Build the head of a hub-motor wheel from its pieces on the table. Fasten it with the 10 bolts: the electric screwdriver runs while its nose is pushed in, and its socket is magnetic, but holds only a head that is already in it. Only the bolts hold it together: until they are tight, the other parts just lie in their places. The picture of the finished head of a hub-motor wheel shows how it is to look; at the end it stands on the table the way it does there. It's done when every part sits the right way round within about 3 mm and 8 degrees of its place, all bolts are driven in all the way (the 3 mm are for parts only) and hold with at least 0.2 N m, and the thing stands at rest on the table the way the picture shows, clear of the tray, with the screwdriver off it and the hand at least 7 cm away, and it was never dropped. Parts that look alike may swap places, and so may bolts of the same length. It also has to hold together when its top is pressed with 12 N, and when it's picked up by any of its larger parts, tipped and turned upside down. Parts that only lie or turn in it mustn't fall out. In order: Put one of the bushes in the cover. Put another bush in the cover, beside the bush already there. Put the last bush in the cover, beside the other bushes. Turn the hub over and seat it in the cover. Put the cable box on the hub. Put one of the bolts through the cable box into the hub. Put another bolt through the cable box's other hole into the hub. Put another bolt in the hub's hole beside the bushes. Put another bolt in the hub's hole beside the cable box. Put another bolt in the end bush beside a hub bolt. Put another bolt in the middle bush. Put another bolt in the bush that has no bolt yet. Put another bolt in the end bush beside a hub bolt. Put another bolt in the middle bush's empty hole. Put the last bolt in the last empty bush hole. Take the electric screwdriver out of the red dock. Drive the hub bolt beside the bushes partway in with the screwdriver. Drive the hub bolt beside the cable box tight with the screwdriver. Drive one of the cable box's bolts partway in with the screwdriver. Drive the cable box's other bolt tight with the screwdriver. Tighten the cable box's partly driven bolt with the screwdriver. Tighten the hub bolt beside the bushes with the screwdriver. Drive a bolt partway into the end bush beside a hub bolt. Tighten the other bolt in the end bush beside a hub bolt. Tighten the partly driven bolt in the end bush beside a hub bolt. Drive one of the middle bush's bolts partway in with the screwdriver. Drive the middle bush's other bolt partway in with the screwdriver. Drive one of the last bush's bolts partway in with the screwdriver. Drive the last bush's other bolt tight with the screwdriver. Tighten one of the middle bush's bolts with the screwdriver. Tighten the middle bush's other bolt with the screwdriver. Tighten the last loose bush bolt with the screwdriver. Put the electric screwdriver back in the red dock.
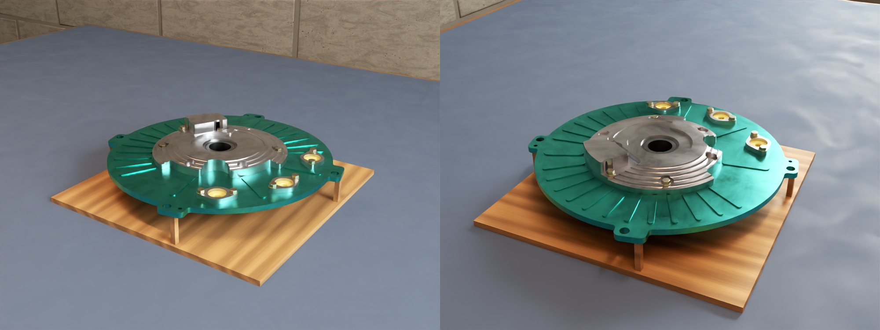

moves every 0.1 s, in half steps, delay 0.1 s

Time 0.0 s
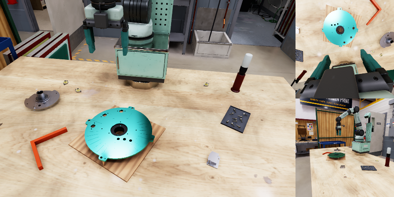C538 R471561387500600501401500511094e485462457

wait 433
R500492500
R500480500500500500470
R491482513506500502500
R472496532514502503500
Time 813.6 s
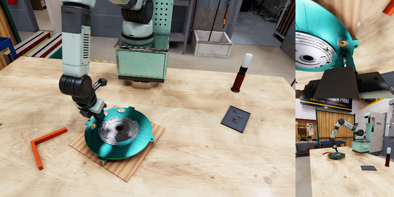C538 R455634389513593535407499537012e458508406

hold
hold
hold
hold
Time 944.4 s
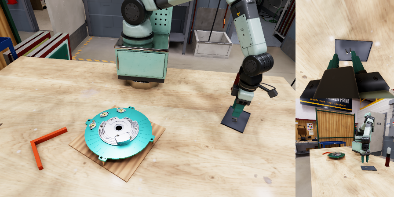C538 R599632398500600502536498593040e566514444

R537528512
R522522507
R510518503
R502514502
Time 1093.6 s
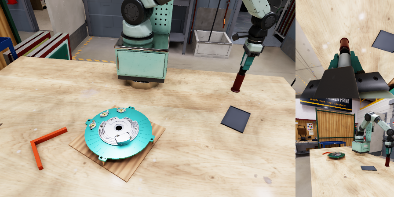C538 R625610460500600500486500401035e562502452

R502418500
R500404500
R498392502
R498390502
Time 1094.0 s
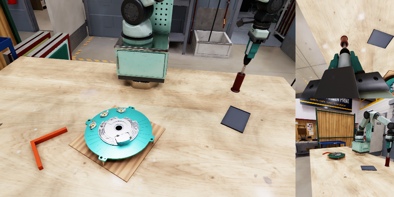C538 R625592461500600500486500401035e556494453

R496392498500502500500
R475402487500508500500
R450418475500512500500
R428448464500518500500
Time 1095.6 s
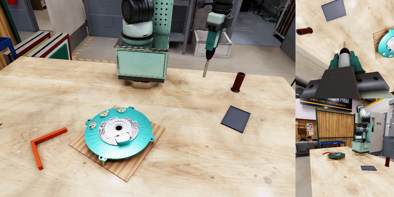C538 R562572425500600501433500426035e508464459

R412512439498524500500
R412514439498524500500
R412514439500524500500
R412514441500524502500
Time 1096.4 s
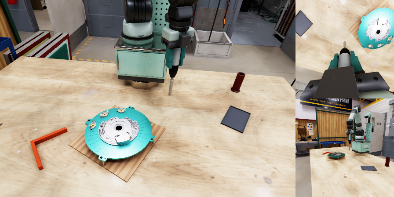C538 R523579399500600501410501455035e498464453

R410508443498524500500
R407512445498526502500
R407512449500526502500
R401512458500526500500
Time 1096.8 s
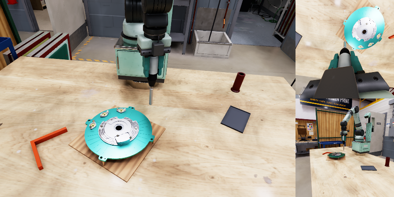C538 R503581387500600501404500473035e494466447

R402512466500526500500
R400512470500526500500
R400512472500526500500
R404512476498526502500
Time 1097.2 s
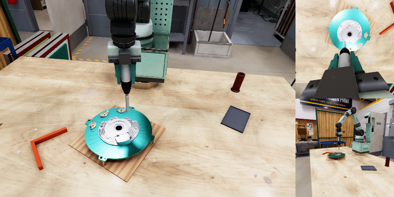C538 R482584380501600501400501493035e487469440

R415512479498522502500
R425516482500518500500
R439520486500516500500
R459528490500512500500
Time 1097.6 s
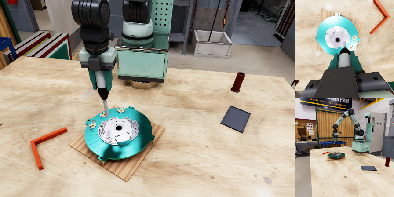C538 R464588376501600501400500509035e480473434

R480532495500506500500
R492528496
R498520498
hold
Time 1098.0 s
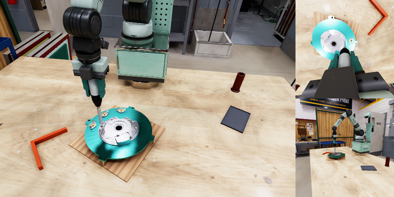C538 R460595375501600501401500513035e477476429

hold
R500498500
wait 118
R500500500
hold
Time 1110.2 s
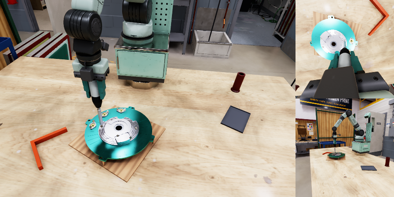C538 R460595375500600501401500513035e477477428

R500500500
R500502500
hold
R500502500
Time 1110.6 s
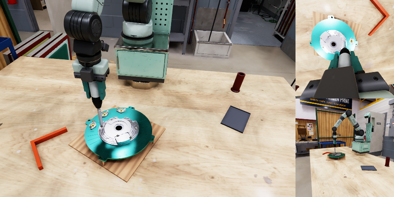C538 R460596375500600501401500513035e476477428

hold
R500500500
R500500500
R500502498
R498502498
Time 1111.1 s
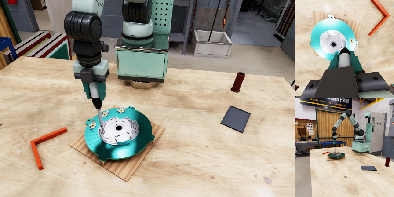C538 R460597375500600501401500513035e476478427

hold
R500500500
R500502500
R500502498
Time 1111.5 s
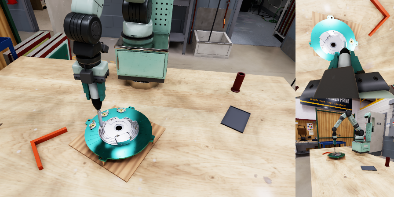C538 R459597375500600501401500513035e476478427

R500502498
hold
R500502502
hold
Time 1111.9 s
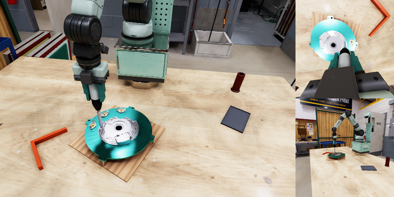C538 R459598374500600500401500513035e476478426

hold
hold
hold
hold
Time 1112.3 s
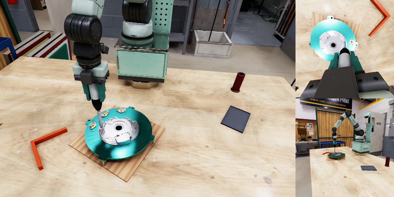C538 R459598374500600500401500513035e476478426

hold
hold
hold
hold
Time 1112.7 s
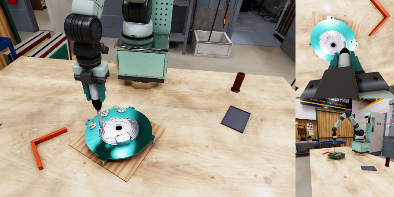C538 R459598374500600500401500513035e476478426

hold
hold
hold
hold
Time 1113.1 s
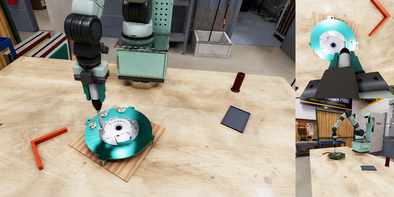C538 R459598374500600500401500513035e476478426

hold
R500504502
hold
R502504500
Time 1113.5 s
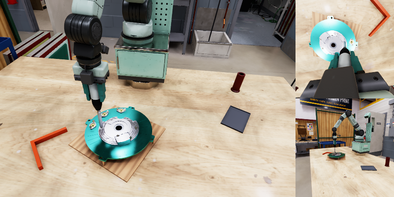C538 R459598374500600500401500513035e476478426

R502504500
R502506502
hold
R500504502
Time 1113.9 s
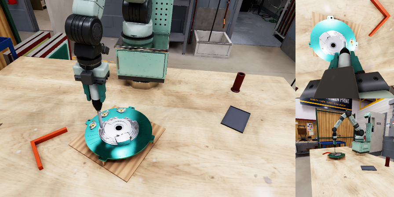C538 R459598374500600500401500513035e476478426

R498504502
R496504502
R496506500
R498506498
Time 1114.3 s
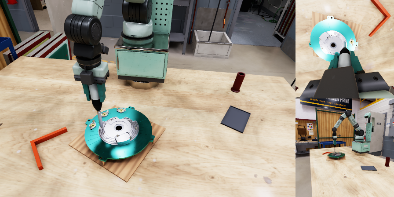C538 R459598375501600500401501513035e476478426

R500504498
R500502498
R502504500
hold
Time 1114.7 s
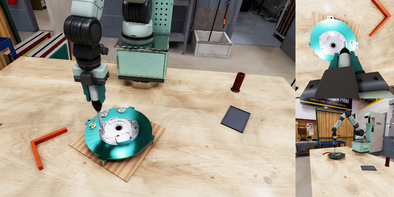C538 R459599374501600501401501513035e476479426

R502504502
R500504502
hold
hold
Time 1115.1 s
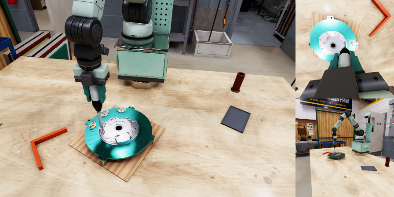C538 R459599374500600500401500513035e476479426

R500504500
hold
hold
hold
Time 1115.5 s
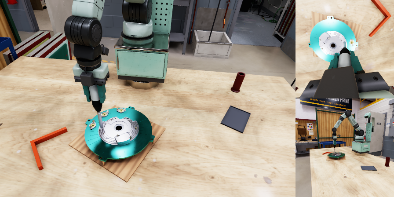C538 R459599374500600500401500513035e476479425

Re490502499
hold
hold
hold
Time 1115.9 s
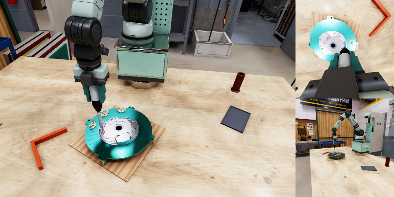C538 R459599374500600500401500513035e475479426

hold
hold
R500504500
R500506500
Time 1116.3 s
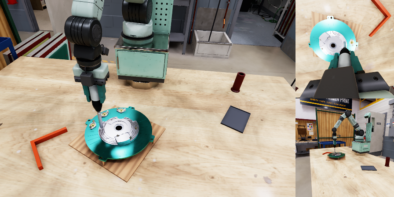C538 R459599374500600500401500513035e475479426

hold
hold
hold
R500506500
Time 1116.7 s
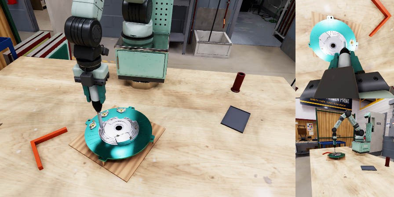C538 R459599374500600500401500513035e475479426

hold
hold
hold
hold
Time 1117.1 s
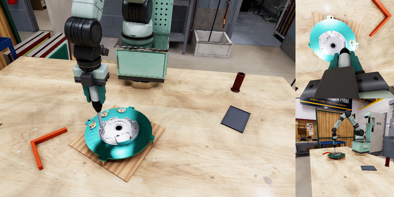C538 R459600374500600501401500513035e475479425

hold
hold
hold
hold
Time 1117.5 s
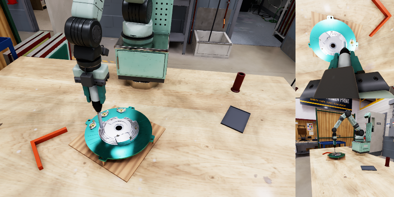C538 R459600374500600501401500513035e475479425

hold
hold
hold
hold
